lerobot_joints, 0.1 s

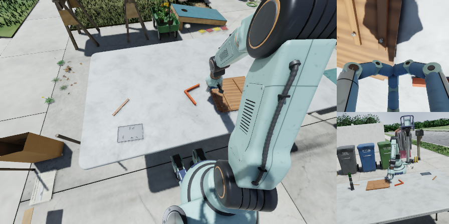R joints 18 24 109 -20 25 -62, 456 -210 58, 15 -26 -96, 49 86 -16, 0, tips 0 -8 132, 7 4 133, -6 5 132. Torso joints 180. Base. Head -14 62. Camera 41 194 650, 46 -11 -88, -24 -97 0
{"j1.pos": 18.3, "j2.pos": 24.3, "j3.pos": 108.8, "j4.pos": -19.7, "j5.pos": 25.2, "j6.pos": -61.8, "grip.pos": 0, "thumb_x.pos": 0.0, "thumb_y.pos": -7.6, "thumb_z.pos": 131.8, "index_x.pos": 6.7, "index_y.pos": 3.8, "index_z.pos": 132.7, "middle_x.pos": -6.3, "middle_y.pos": 4.8, "middle_z.pos": 132.2, "t1.pos": 180.0, "forward.pos": 0.0, "left.pos": 0.0, "turn_left.pos": 0.0, "pan.pos": -14.0, "tilt.pos": 61.9}

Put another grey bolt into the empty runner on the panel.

{"j1.pos": 21.2, "j2.pos": 26.4, "j3.pos": 104.7, "j4.pos": -18.7, "j5.pos": 26.8, "j6.pos": -62.3, "grip.pos": 0, "thumb_x.pos": 0.0, "thumb_y.pos": -4.8, "thumb_z.pos": 129.9, "index_x.pos": 0.7, "index_y.pos": 0.6, "index_z.pos": 126.8, "middle_x.pos": -4.3, "middle_y.pos": 2.8, "middle_z.pos": 131.2, "t1.pos": 180.0, "forward.pos": 0.0, "left.pos": 0.0, "turn_left.pos": 0.0, "pan.pos": -14.2, "tilt.pos": 61.8}
